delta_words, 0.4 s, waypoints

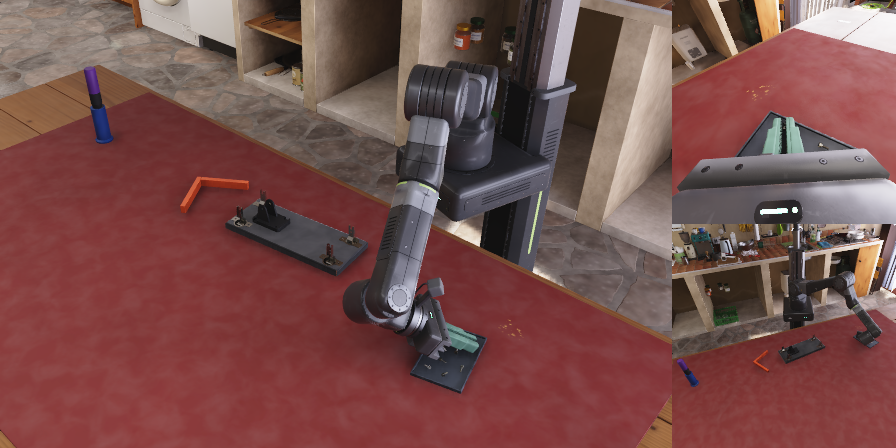R 245 952 943, 85 53 8, 9 0 -100, 6. Base. Camera 971, 0 59 81, 100 0 0

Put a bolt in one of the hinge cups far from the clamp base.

R left 16 up 24 near 2 tipaway 0 close 6 B500500500
